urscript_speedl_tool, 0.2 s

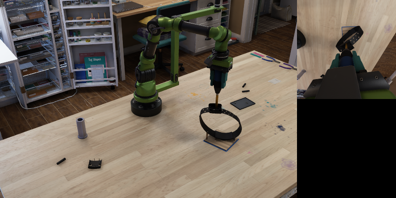R 279 695 1271, 1 100 0, 85 -1 -53, 38. Camera 1757, -1 52 86, 100 3 0

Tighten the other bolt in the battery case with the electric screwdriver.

speedl(in_tool([-0.001, 0.001, -0.004, 0.00, 0.00, 0.00]), a=5)
rq_move(180)
